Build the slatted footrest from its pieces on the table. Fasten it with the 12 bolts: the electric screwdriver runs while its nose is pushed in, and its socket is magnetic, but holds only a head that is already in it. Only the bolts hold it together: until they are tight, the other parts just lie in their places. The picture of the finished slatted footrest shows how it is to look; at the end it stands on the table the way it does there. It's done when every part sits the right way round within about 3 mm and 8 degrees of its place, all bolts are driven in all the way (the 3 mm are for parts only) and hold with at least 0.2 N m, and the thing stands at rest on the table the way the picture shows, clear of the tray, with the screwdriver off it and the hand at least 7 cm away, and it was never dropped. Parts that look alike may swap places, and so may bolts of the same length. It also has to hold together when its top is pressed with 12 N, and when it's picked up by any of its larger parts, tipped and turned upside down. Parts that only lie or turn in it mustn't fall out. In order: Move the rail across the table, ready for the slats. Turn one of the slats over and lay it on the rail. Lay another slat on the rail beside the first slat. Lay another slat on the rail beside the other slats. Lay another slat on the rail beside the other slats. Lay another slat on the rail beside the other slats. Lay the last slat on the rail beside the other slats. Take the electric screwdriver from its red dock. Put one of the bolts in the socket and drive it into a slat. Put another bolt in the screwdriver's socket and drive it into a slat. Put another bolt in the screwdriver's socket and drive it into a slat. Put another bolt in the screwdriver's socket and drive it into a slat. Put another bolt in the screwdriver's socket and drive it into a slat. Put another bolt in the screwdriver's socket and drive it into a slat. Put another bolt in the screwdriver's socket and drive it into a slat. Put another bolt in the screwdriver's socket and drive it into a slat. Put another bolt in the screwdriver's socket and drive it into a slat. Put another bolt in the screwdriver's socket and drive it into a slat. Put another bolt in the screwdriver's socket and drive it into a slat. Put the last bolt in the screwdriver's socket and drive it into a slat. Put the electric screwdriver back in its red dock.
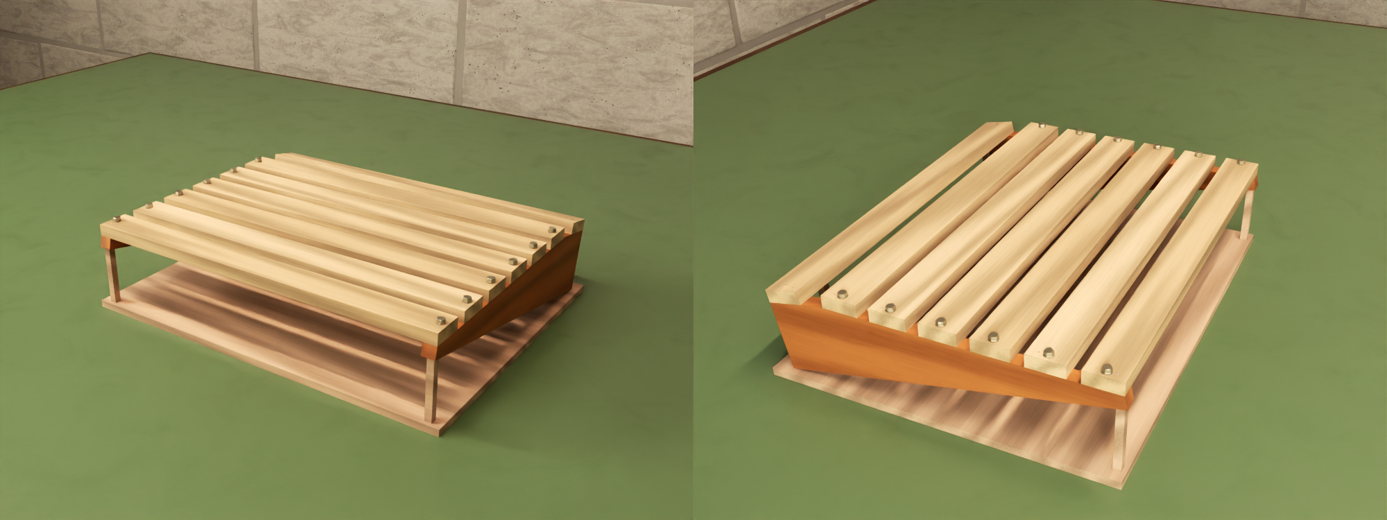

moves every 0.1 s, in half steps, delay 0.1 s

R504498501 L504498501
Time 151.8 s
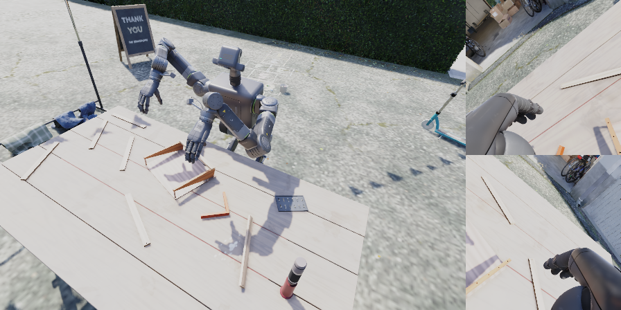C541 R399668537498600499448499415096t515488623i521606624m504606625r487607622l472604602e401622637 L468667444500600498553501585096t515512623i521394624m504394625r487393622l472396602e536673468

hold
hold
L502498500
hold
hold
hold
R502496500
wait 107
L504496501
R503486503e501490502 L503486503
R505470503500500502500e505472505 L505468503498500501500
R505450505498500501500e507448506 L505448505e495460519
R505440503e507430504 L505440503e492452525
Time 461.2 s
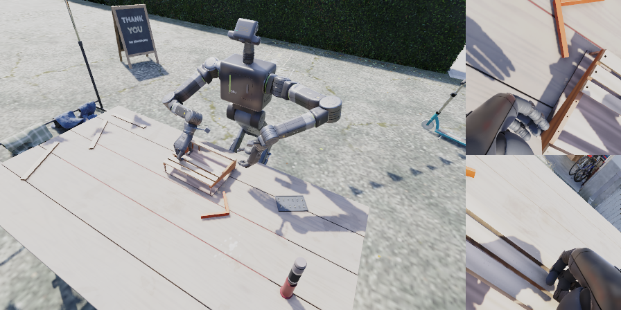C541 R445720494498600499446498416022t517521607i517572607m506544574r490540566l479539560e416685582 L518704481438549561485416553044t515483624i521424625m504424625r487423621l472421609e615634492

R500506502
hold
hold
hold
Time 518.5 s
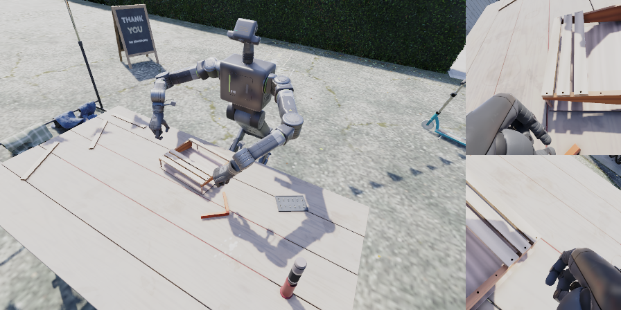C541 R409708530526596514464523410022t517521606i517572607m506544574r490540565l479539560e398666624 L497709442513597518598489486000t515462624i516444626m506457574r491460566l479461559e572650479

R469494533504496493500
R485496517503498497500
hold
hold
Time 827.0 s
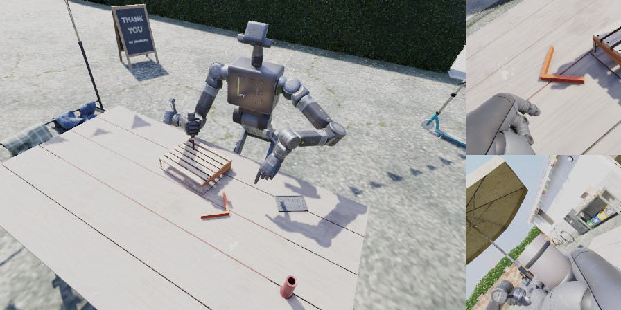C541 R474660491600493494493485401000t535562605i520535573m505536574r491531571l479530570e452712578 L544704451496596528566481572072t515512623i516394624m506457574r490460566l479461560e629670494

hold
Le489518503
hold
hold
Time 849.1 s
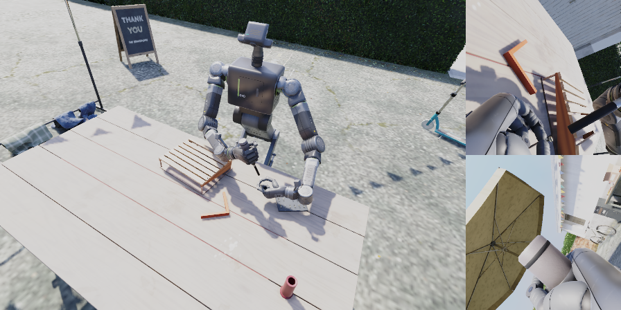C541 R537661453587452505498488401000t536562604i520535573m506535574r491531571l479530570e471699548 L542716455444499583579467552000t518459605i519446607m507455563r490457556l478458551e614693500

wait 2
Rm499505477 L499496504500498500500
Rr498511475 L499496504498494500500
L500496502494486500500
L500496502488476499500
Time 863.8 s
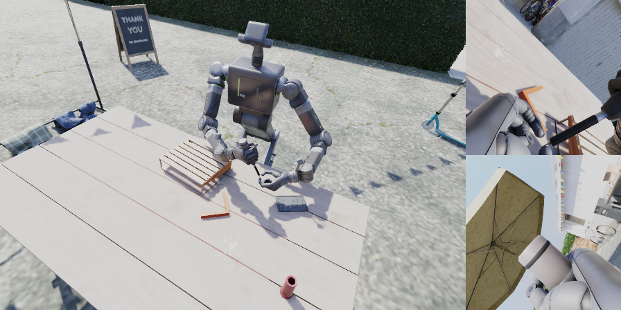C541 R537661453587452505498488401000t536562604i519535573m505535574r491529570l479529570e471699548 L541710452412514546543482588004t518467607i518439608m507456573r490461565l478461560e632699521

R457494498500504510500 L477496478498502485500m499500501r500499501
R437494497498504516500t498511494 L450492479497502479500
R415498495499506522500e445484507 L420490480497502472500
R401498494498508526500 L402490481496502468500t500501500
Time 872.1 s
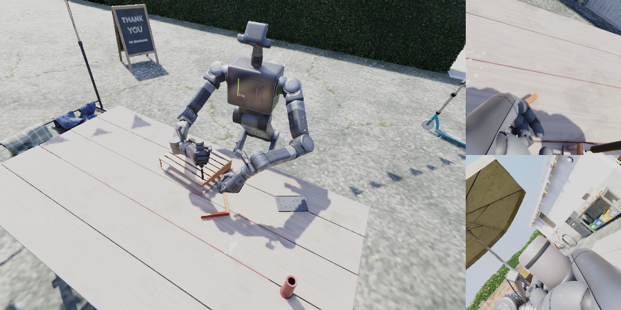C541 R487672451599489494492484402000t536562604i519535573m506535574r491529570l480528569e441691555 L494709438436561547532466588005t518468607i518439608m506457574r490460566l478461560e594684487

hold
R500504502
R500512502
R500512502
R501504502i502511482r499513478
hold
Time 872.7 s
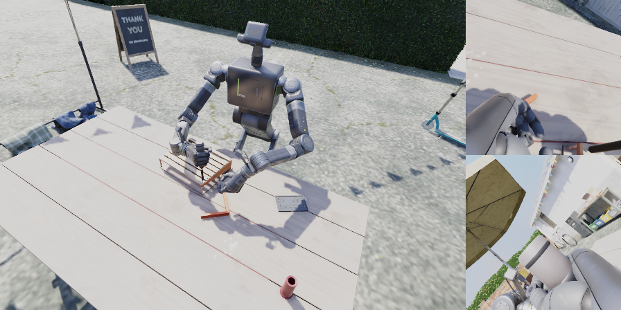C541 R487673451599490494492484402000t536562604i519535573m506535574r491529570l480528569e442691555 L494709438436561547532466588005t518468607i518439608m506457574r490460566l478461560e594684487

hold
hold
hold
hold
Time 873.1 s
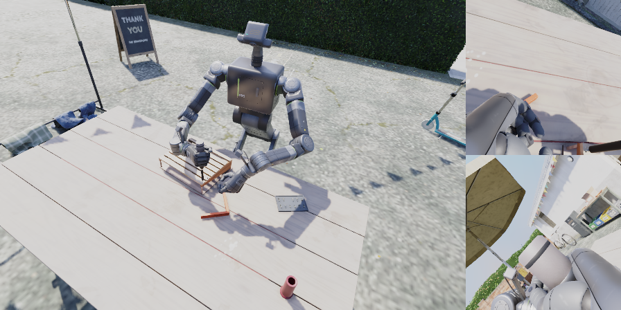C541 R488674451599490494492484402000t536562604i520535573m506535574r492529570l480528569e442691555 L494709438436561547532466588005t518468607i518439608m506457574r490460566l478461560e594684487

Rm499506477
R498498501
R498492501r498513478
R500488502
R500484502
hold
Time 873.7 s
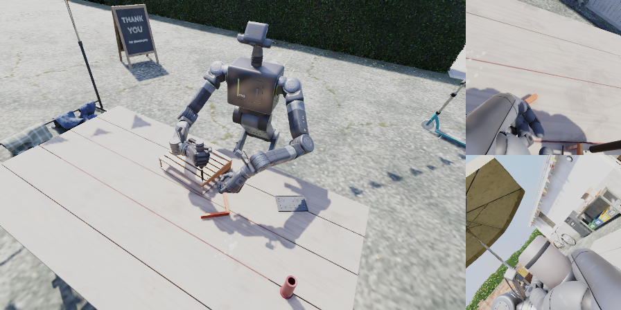C541 R487673451599490494492484402000t536562604i520535573m505535574r491529570l480528569e442691555 L494709438436561547532466588005t518468607i518439608m506457574r490460566l478461560e594684487

Rt498511493
hold
Rm500505477
hold
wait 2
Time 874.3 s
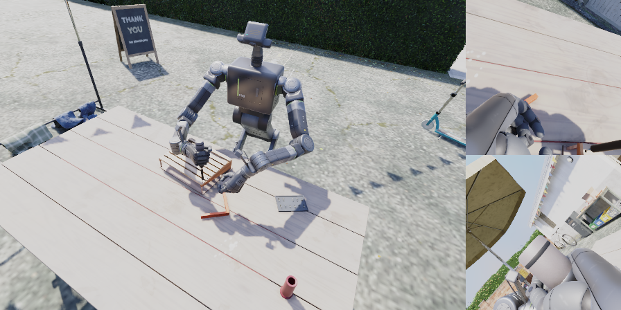C541 R487672451599489494492484402000t536562604i520535573m505535574r491529570l480528569e442691555 L494709438436561547532466588005t518468607i518439608m506457574r490460566l478461560e594684487

hold
Rl499511475
hold
hold
Rt497511494i501511483m501506477
Rl499511476
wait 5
Rt499512493
Rm500505477
hold
hold
Rt498512492r499513478l498511476
hold
R501498504
R499500506
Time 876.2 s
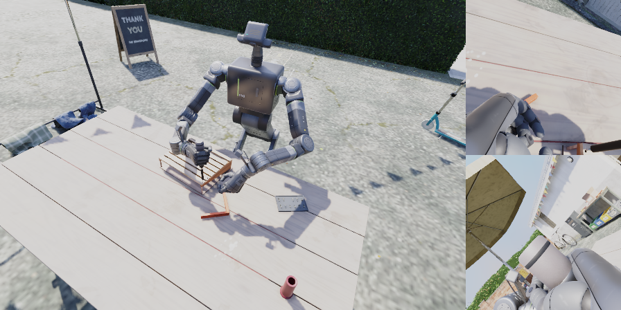C541 R487672451599489494492484402000t535562604i519535573m505535574r491529570l480527569e442691555 L494709438436561547532466588005t518468607i518439608m506457574r490460566l478461560e594684487

R499500506
Rl499511476
R501498504
Ri502511482
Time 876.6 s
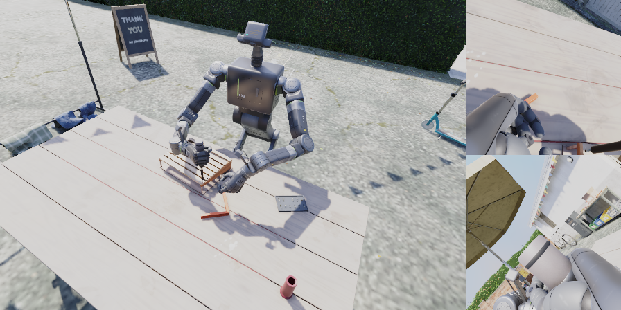C541 R487673452599489494492484402000t535562604i519535573m505535574r491529570l480528569e442691556 L494709438436561547532466588005t518468607i518439608m506457574r490460566l478461560e594684487

hold
hold
hold
R500498502
R500504500
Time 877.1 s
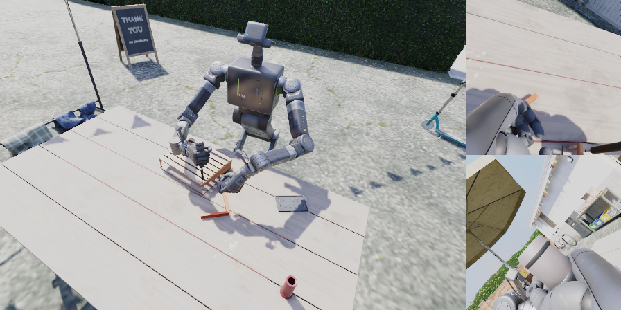C541 R487673452599489494492484402000t536562604i520535573m505535574r491529570l480528569e442691556 L494709438436561547532466588005t518468607i518439608m506457574r490460566l478461560e594684487

R500506500
R501504502l499511477
R501500502
hold
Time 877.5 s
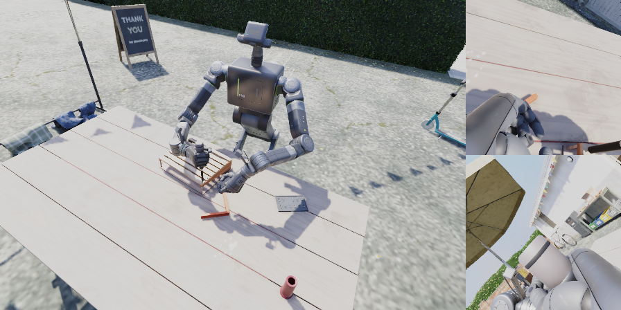C541 R487674451599489494492484402000t536562604i520535573m505535574r491529570l480528569e442692555 L494709438436561547532466588005t518468607i518439608m506457574r490460566l478461560e594684487

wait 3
Rr498513478
R500498502l498511477
R500502502
R501506504
R501508504
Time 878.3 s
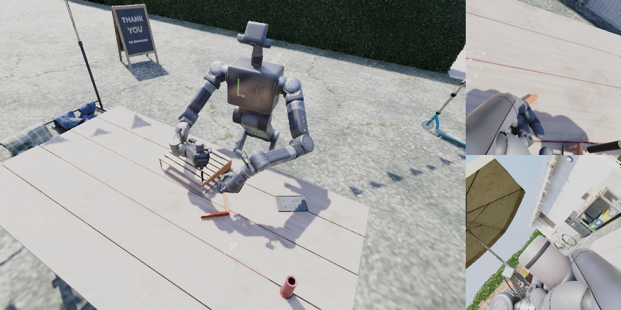C541 R487675451599489494492484402000t536562604i520535573m505535574r491529570l480528569e443692555 L494709438436561547532466588005t518468607i518439608m506457574r490460566l478461560e594684487

R501508502
R501510502l499511477
R504510501
Rt499511493
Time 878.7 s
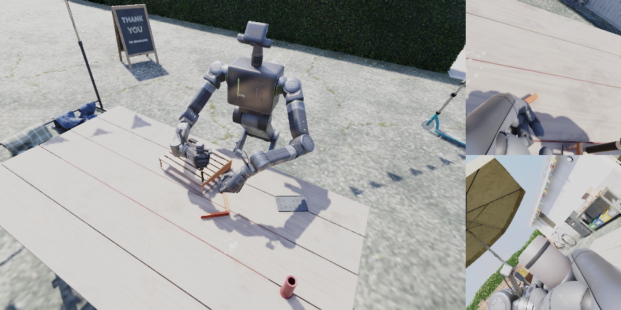C541 R488676452599490494492484402000t536562604i520535573m506535574r491529570l480528569e443692555 L494709438436561547532466588005t518468607i518439608m506457574r490460566l478461560e594684487

hold
R500504502500500500500
hold
Rm499506477r499513478
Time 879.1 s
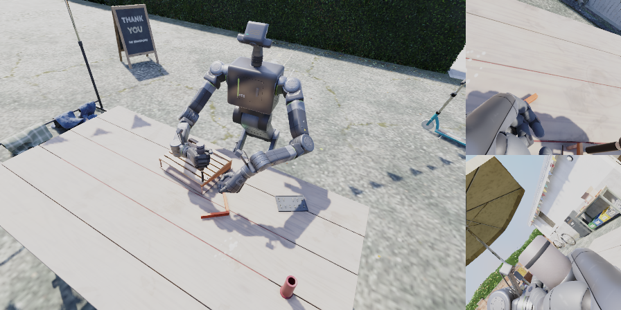C541 R488677451599491494492484402000t536562604i520535573m506535574r491529570l480528569e443692555 L494709438436561547532466588005t518468607i518439608m506457574r490460566l478461560e593684487

R500506502
Rt498511493
hold
hold
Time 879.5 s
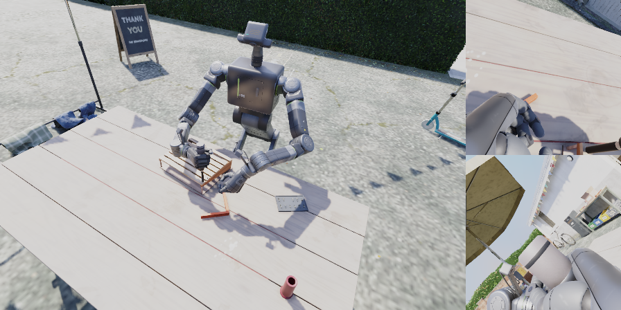C541 R488677451599491494492484402000t536562604i520535573m505535574r491529570l480528569e443692555 L494709438436561547532466588005t518468607i518439608m506457574r490460566l478461560e593684487

hold
hold
Rm500505477
Rr498513478
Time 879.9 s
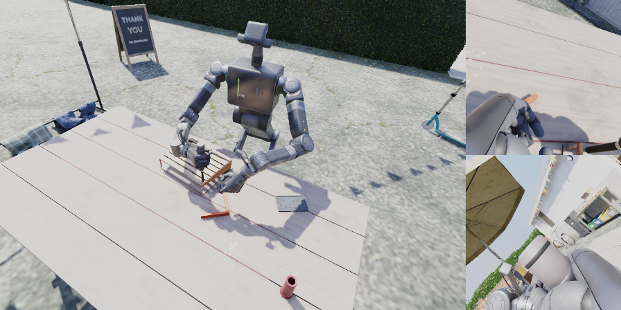C541 R488677451599491494492484402000t536562603i520535573m505535574r491529570l480528569e443692555 L494709438436561547532466588005t518468607i518439608m506457574r490460566l478461560e593684487

hold
hold
Rt497511494
hold
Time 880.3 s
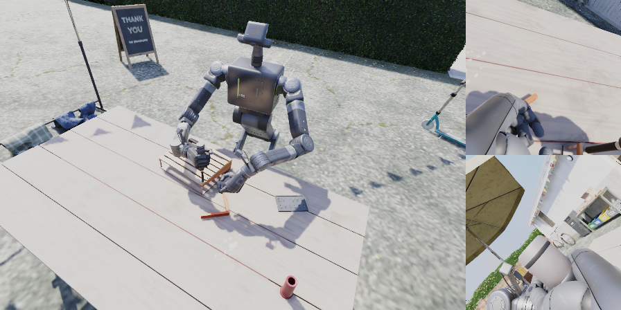C541 R488677451599491494492484402000t536562603i520535573m505535574r491529570l480528569e443692555 L494709438436561547532466588005t518468607i518439608m506457574r490460566l478461560e593684487

hold
hold
R499506504
hold
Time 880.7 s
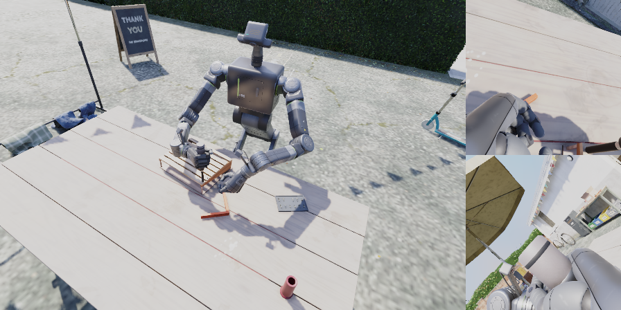C541 R488677451599491494492484402000t536562604i520535573m505535574r491529570l480528569e443692555 L494709438436561547532466588005t518468607i518439608m506457574r490460566l478461560e593684487

Ri501510482
R499506504
hold
hold
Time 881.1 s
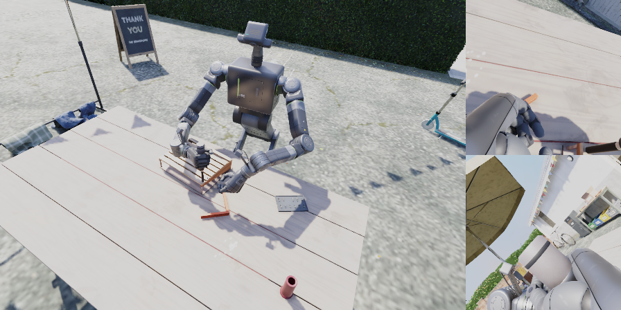C541 R488677452599491494492483402000t535562604i519535573m505535574r491529570l480528569e443692556 L494709438436561547532466588005t518468607i518439608m506457574r490460566l478461560e593684487

Rt498512493
hold
Rl498511478
R500506502t499512492
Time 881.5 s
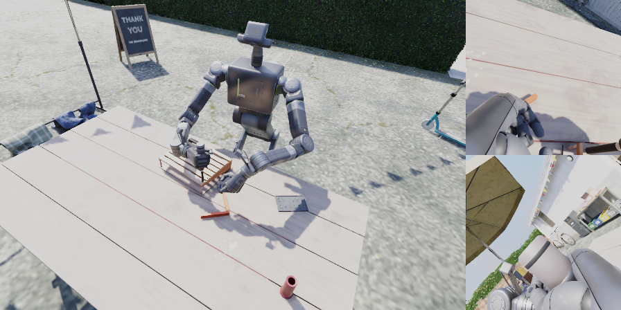C541 R488677452599491494492484402000t536562604i519535573m505535574r491529569l480528568e443692556 L494709438436561547532466588005t518468607i518439608m506457574r490460566l478461560e593684487

Rm501506477
hold
hold
R500506502
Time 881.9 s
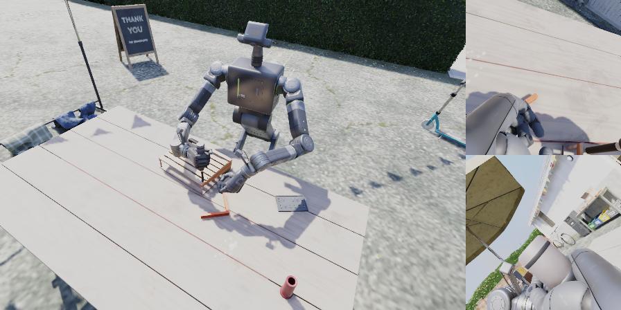C541 R488677452599491494492484402000t536562604i519535573m506535574r491529569l480527569e443692556 L494709438436561547532466588005t518468607i518439608m506457574r490460566l478461560e593684487

Rl499511478
hold
hold
Rm500505477
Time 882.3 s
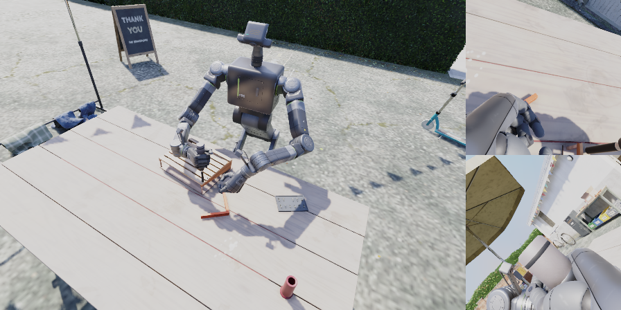C541 R488677452599491494492484402000t536562604i519535573m506535574r491529569l480528569e443692556 L494709438436561547532466588005t518468607i518439608m506457574r490460566l478461560e593684487

Rt498511493
hold
hold
Rr499513479
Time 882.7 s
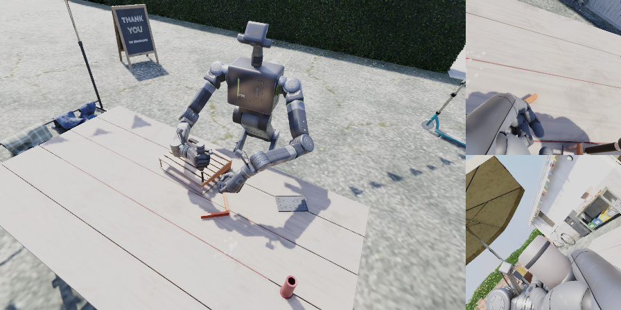C541 R488677452599491494492484402000t536562604i519535573m506535574r491529569l480528569e443692556 L494709438436561547532466588005t518468607i518439608m506457574r490460566l478461560e593684487

hold
R501508504
hold
R501508504t497511494
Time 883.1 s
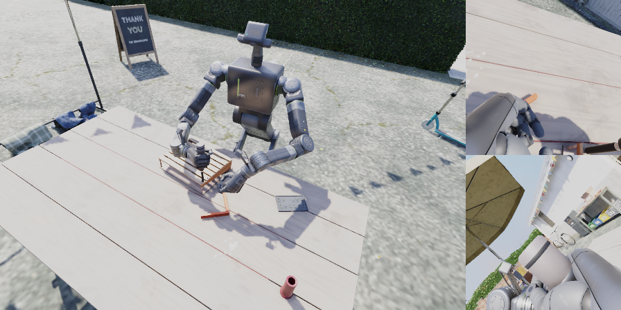C541 R488678452599491494492484402000t536562604i519535573m506535574r491529570l480528569e443693556 L494709438436561547532466588005t518468607i518439608m506457574r490460566l478461560e593684487

hold
R500508502
R500508502
R500508502
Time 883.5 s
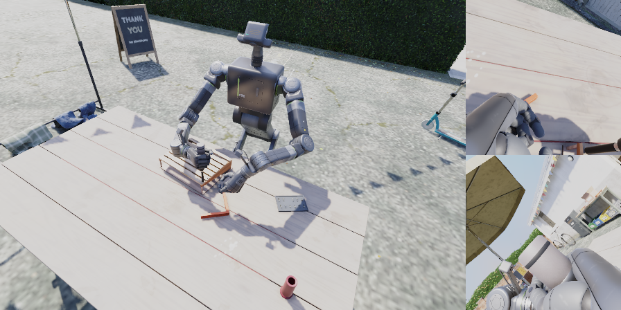C541 R488678452599491494492483402000t536562604i519535573m506535574r491529570l480528569e443693556 L494709438436561547532466588005t518468607i518439608m506457574r490460566l478461560e594684487

hold
R499510504m499505477l498511478
hold
Rt498512493
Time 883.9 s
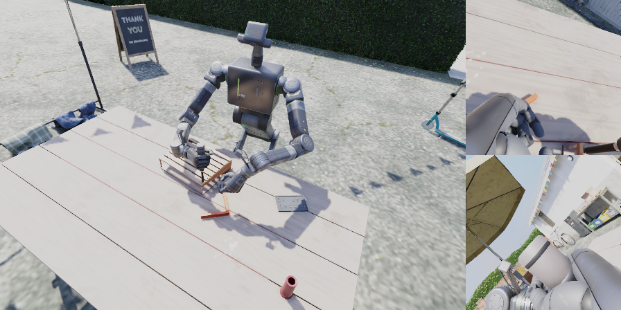C541 R488678452599491494492483402000t536562604i519535573m505535574r491529570l480528568e443693556 L494709438436561547532466588005t518468607i518439608m506457574r490460566l478461560e593684487

R500508502
R500510502
hold
Rm500505477r498513479
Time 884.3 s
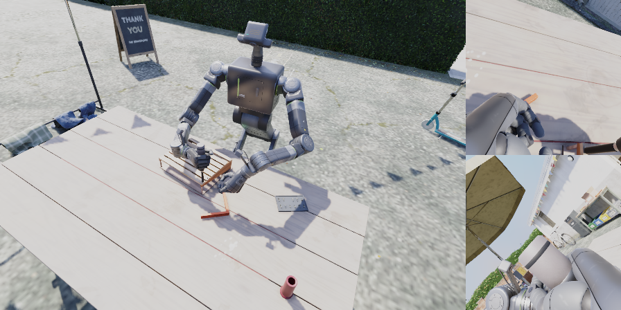C541 R488678452599491494492483402000t536562605i519535573m505535574r491529569l480527568e444693556 L494709438436561547532466588005t518468607i518439608m506457574r490460566l478461560e593684487

hold
R500510502t498512492
hold
Ri502510482
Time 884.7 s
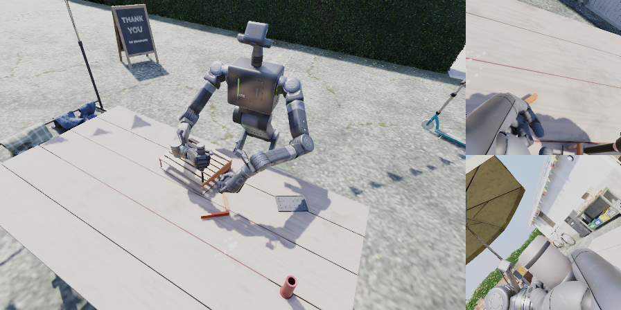C541 R488678452599491494492483402000t536562604i519535573m505535574r491529569l480527568e444693556 L494709438436561547532466588005t518468607i518439608m506457574r490460566l478461560e593684487

Rl499512478
R499510504
hold
hold
